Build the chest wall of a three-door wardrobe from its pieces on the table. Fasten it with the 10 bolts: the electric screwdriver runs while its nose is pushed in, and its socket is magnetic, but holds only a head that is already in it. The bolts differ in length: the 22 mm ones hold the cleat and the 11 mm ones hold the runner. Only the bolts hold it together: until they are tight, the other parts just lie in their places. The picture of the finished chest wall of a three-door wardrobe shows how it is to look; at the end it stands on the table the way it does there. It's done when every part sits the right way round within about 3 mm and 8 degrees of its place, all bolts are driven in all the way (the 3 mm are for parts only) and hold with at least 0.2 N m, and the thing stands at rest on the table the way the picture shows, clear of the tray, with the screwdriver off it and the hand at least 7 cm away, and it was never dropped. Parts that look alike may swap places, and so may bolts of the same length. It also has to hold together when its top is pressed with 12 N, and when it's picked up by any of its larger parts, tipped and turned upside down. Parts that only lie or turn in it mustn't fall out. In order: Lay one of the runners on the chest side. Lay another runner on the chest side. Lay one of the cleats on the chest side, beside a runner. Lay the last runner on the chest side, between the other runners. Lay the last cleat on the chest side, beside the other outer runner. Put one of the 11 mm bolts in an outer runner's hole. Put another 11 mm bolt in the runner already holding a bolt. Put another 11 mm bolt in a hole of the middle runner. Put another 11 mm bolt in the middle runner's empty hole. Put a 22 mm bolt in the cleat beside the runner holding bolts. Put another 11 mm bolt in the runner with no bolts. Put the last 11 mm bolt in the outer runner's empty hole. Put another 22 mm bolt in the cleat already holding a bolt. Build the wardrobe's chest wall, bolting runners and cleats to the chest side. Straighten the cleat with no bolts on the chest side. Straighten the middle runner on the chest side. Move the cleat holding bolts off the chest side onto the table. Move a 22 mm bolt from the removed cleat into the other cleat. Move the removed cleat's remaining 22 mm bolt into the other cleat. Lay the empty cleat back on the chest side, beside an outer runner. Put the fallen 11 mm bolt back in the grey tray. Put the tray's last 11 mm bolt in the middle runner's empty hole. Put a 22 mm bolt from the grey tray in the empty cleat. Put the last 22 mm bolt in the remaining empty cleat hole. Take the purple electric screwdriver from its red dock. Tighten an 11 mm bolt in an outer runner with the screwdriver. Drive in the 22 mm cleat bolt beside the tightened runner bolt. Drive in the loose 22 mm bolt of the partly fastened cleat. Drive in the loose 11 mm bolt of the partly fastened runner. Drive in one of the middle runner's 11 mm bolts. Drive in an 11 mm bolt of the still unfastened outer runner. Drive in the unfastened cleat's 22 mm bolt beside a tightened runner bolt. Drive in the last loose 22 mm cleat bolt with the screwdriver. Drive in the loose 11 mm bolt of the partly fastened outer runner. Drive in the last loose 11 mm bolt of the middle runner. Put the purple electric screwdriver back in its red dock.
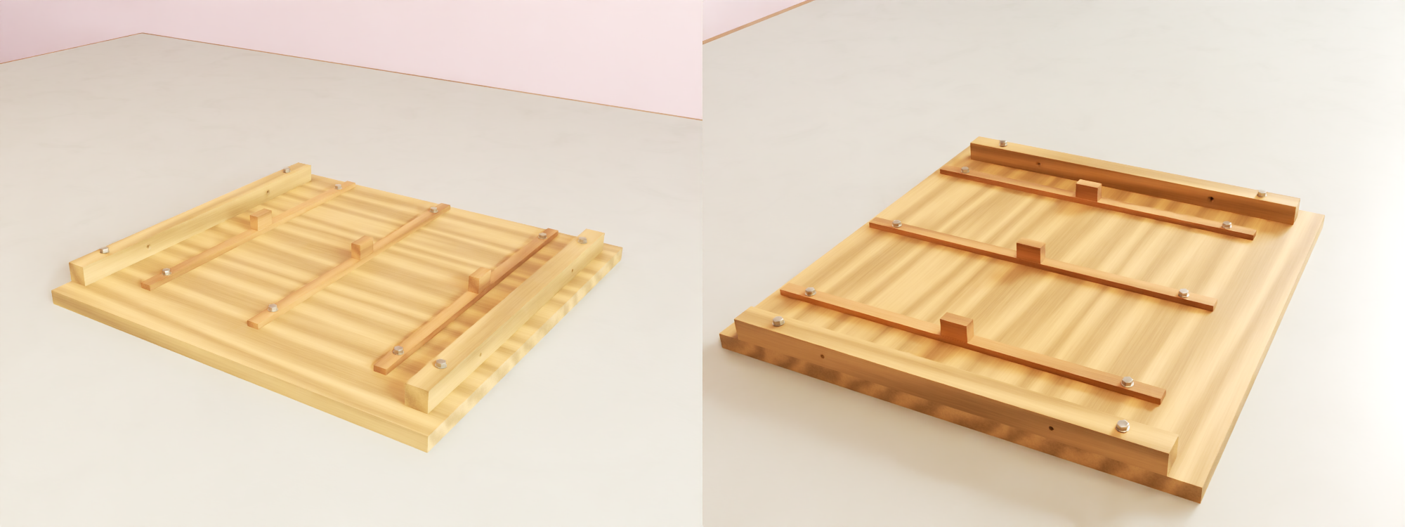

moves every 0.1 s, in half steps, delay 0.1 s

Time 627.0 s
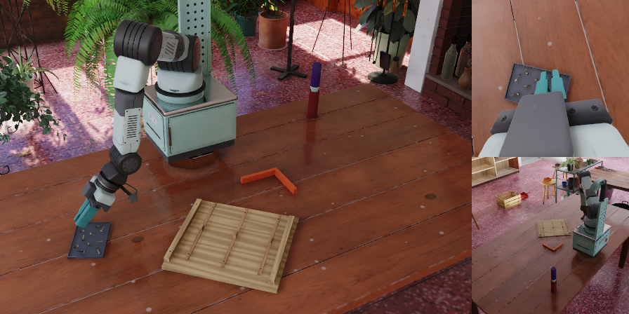C532 R393756564440575472458500591011e441630587

R500512502488500527500
R502510500489500521500
R500510498493500515500
R498510500497500508500
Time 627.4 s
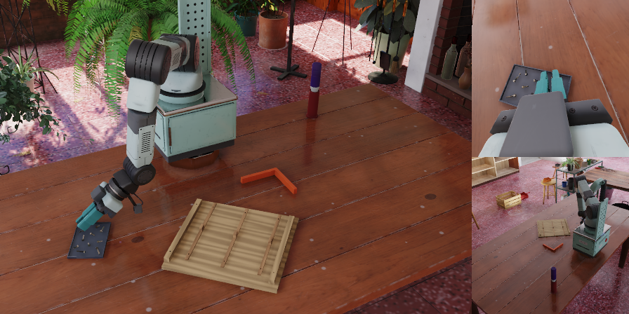C532 R393759564428561467458501591011e447641582

R498506500
R498502500500500502500
hold
hold
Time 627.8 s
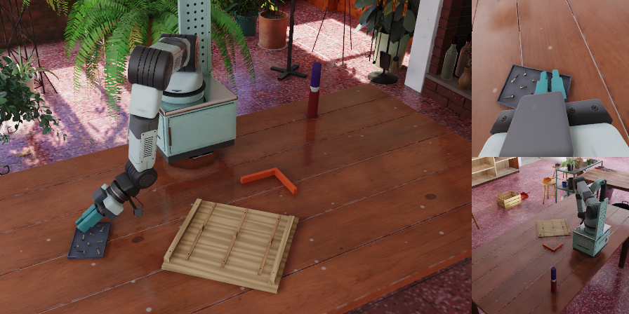C532 R393760564427559466458500591011e448645580

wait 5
R500502500
R500504500
hold
R500502500
R500502500
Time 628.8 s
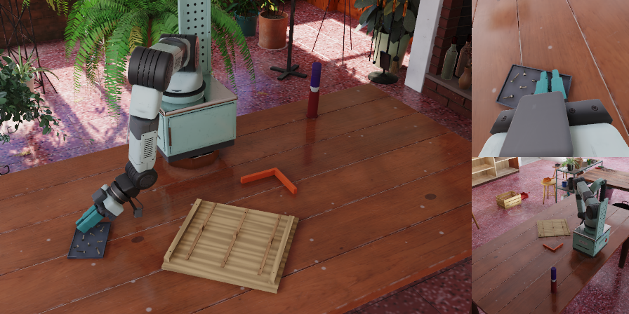C532 R393760564427559466458500591011e448645580

R500504500
hold
R500502500
R500502500
